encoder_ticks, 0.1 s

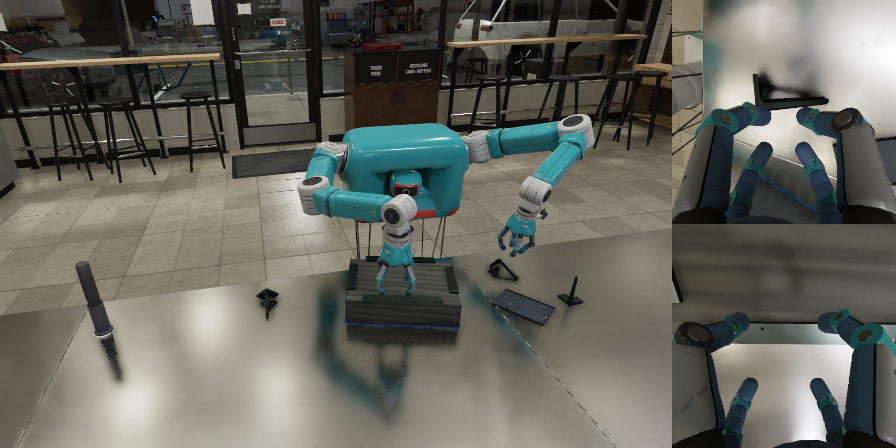R joints 86 35 -62 65 85 -99 14, 577 -162 131, -2 -1 -100, 85 53 -2, 78, tips 0 -46 123, 46 0 124, 0 45 123, -46 0 124. L joints 103 70 -105 113 -67 69 119, 400 262 95, -18 -7 -98, 39 91 -14, 34, tips 0 24 123, 24 0 123, 0 -24 123, -24 0 123. Torso joints 343. Base. Camera 1515 -421 793, -89 10 -45, 13 99 -3
3030,2444,1345,2782,3010,923,2205,78,0,-46,123,46,0,124,0,45,123,-46,0,124,3219,2847,857,3329,1289,2834,3402,34,0,24,123,24,0,123,0,-24,123,-24,0,123,343,0,0,2048

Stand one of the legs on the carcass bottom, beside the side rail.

3025,2467,1352,2805,3015,914,2205,92,0,-51,123,51,0,124,0,51,123,-51,0,124,3219,2847,857,3329,1289,2834,3401,34,0,24,123,25,0,123,0,-24,123,-24,0,123,343,0,0,2048
